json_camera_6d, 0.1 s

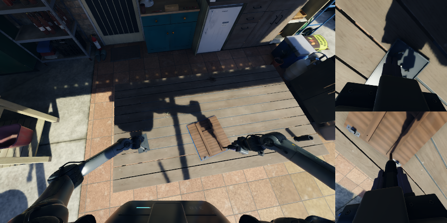R 460 243 775, -1 37 93, 36 -87 34, 29. L -247 260 955, -14 22 97, 75 -61 24, 2. Base. Head 0 69. Camera 1002, 0 -36 -93
{"right": {"position": [0.460, 0.243, 0.775], "rotation": [-0.932, -0.338, 0.127, 0.361, -0.867, 0.342], "gripper": 0.029}, "left": {"position": [-0.247, 0.260, 0.955], "rotation": [-0.646, -0.759, 0.079, 0.751, -0.614, 0.242], "gripper": 0.002}, "base": [0.000, 0.000, 0.000], "head": [0.001, 1.200]}

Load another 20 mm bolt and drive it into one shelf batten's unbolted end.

{"right": {"position": [0.460, 0.246, 0.778], "rotation": [-0.932, -0.339, 0.128, 0.362, -0.870, 0.336], "gripper": 0.000}, "left": {"position": [-0.247, 0.261, 0.957], "rotation": [-0.647, -0.759, 0.077, 0.751, -0.615, 0.241], "gripper": 0.000}, "base": [0.000, 0.000, 0.000], "head": [0.002, 1.200]}
